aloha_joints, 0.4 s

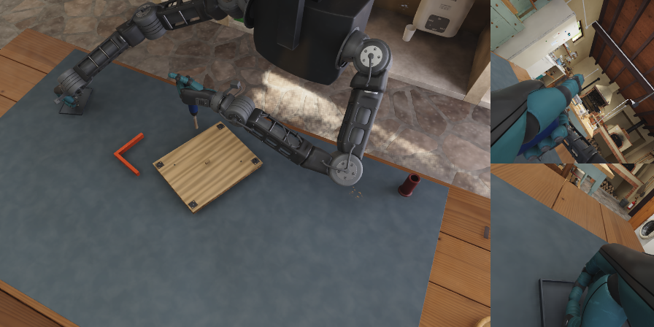R joints 50 60 -60 49 -142 70 -88, 520 -738 13, 0 -3 -100, -4 -100 3, 0, tips 18 39 106, 19 52 108, 7 44 67, -10 41 60. L joints 46 19 -67 116 51 -16 92, 348 -223 343, -47 -88 6, -88 47 -4, 0, tips 65 -96 79, 22 -36 72, 5 -36 73, -11 -34 71. Torso joints 306. Base. Camera 940 442 1172, -44 -32 -84, -58 81 0
[0.800, 0.328, -1.178, 2.023, 0.882, -0.287, 1.614, 0.00, 0.065, -0.096, 0.079, 0.022, -0.036, 0.072, 0.005, -0.036, 0.073, -0.011, -0.034, 0.071, 0.866, 1.044, -1.040, 0.861, -2.480, 1.218, -1.541, 0.00, 0.018, 0.039, 0.106, 0.019, 0.052, 0.108, 0.007, 0.044, 0.067, -0.010, 0.041, 0.060, 0.306, 0.000, 0.000, 0.000]

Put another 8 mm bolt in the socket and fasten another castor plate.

[0.804, 0.327, -1.178, 2.024, 0.882, -0.292, 1.614, 0.00, 0.064, -0.096, 0.079, 0.022, -0.038, 0.068, 0.005, -0.040, 0.068, -0.011, -0.035, 0.067, 0.874, 1.060, -1.036, 0.888, -2.475, 1.239, -1.545, 0.00, 0.018, 0.041, 0.105, 0.019, 0.050, 0.107, 0.007, 0.044, 0.067, -0.010, 0.041, 0.060, 0.306, 0.000, 0.000, 0.000]
